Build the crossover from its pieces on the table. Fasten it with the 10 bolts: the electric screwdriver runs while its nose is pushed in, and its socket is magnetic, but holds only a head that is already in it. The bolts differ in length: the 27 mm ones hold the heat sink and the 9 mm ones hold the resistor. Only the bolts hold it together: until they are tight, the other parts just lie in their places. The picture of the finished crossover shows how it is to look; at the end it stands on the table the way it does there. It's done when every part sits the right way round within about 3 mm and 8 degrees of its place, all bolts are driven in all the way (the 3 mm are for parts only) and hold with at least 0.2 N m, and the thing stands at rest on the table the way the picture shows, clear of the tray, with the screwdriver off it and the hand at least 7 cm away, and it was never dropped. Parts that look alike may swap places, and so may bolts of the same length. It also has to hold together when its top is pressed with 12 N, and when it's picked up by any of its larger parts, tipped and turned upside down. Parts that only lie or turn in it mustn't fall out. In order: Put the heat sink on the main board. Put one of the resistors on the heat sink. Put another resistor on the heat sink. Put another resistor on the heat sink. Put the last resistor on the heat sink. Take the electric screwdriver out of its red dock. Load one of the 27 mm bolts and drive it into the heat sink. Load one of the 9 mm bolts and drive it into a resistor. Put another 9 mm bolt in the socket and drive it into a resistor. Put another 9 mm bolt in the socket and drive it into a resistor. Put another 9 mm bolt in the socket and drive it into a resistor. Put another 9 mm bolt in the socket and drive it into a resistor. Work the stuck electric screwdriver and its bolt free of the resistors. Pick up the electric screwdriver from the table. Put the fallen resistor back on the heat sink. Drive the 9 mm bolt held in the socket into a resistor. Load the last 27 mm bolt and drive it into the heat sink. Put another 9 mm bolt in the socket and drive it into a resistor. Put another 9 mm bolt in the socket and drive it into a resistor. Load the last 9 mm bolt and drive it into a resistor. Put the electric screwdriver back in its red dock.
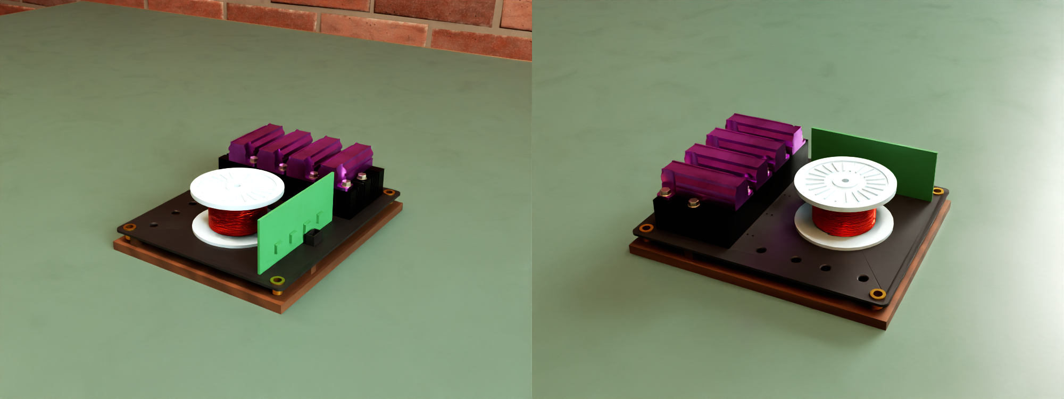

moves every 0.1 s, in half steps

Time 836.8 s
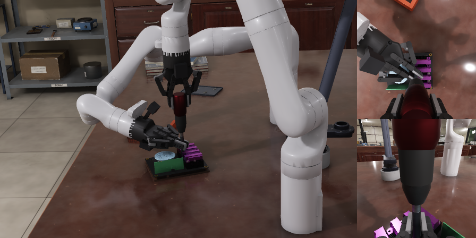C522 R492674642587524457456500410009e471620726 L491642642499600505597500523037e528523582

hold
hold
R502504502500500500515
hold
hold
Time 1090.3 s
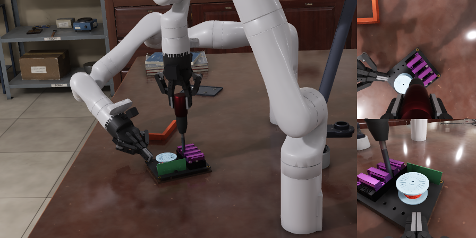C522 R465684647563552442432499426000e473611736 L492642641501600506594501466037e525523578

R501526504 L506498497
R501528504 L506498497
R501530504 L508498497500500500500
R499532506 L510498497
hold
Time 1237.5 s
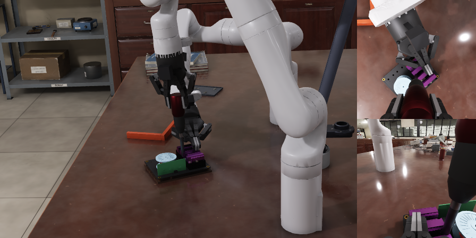C522 R501675643515530406401499484000e499620790 L489642642509599505593494465037e520526579

hold
hold
hold
hold
hold
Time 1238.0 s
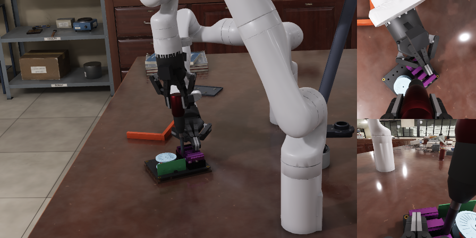C522 R501675643515530406401499484000e499620790 L489642642509599505593494465037e520526579

hold
hold
hold
hold
hold
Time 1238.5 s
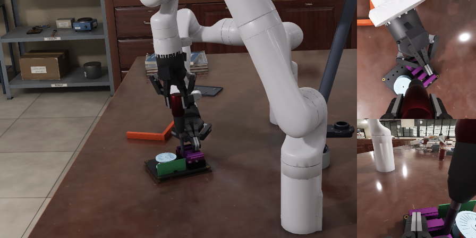C522 R501675643515530406401499484000e499620790 L489642642509599505593494465037e520526580

hold
hold
hold
hold
hold
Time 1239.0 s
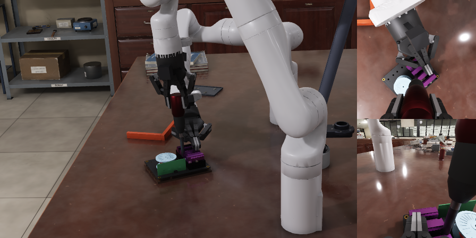C522 R501675643515530406401499484000e499620790 L489642642509599505593494465037e520526579

hold
hold
hold
hold
hold
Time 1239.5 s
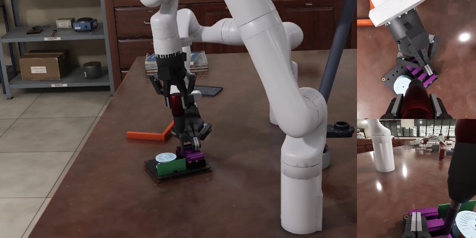C522 R501675643515530406401499484000e499620790 L489642642509599505593494465037e520526579

hold
hold
hold
hold
hold
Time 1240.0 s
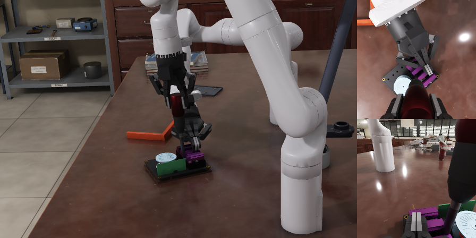C522 R501675643515530406401499484000e499620790 L489642642509599505593494465037e520526579

hold
hold
hold
hold
hold
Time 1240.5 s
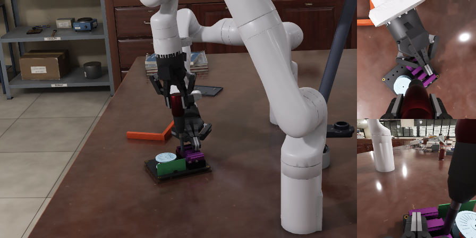C522 R501675643515530406401499484000e499620790 L489642642509599505593494465037e520526580

hold
hold
hold
L475498498497498496500
R506544501 L473498498
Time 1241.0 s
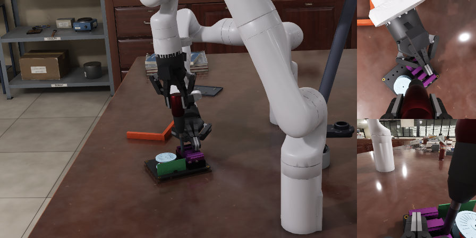C522 R501675643515530406401499484000e499620790 L489642642509599505593494465037e520526580

L471498496
R509544503 L469498497497496494500e465518507
L467498497
L467498495497496492500
R510544500 L467498493
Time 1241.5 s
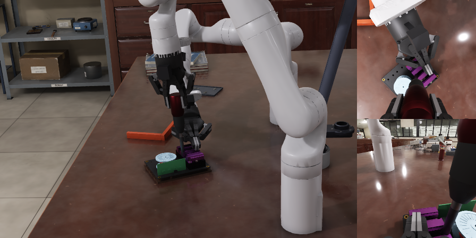C522 R501675643515530406401498484000e499620790 L489642642510599505593493464037e518526580

hold
L467498495
hold
hold
hold
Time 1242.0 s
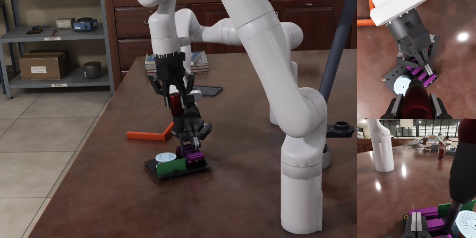C522 R501675643514530406401498484000e499620790 L489642642510599505593492464037e518526580

hold
hold
hold
hold
hold
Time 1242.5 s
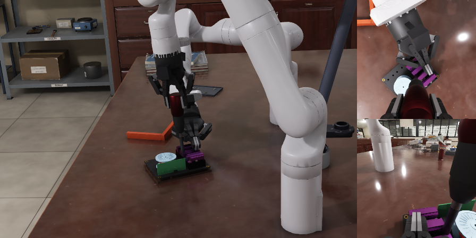C522 R501675643514530406401498485000e499620790 L489642642510599505593492464037e518527580

hold
hold
hold
hold
hold
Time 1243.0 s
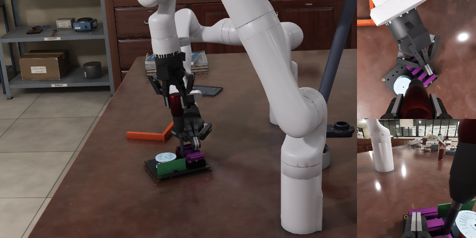C522 R501675643514530406401498485000e499620790 L489642642510599505593492464037e518527580

hold
hold
hold
hold
hold
